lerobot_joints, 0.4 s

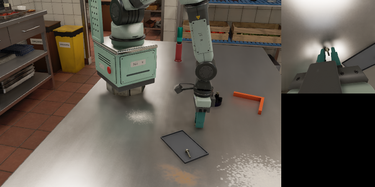R joints 89 57 11 113 -41 14 -6, 75 -447 776, 0 0 -100, -60 -80 0, 21. Camera -540 -1012 1318, 47 76 -46, 85 -53 0
{"j1.pos": 88.8, "j2.pos": 57.3, "j3.pos": 10.8, "j4.pos": 112.6, "j5.pos": -40.6, "j6.pos": 13.9, "j7.pos": -6.1, "grip.pos": 23}

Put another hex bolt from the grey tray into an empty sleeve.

{"j1.pos": 89.4, "j2.pos": 55.8, "j3.pos": 11.8, "j4.pos": 113.1, "j5.pos": -40.1, "j6.pos": 15.3, "j7.pos": -6.5, "grip.pos": 23}
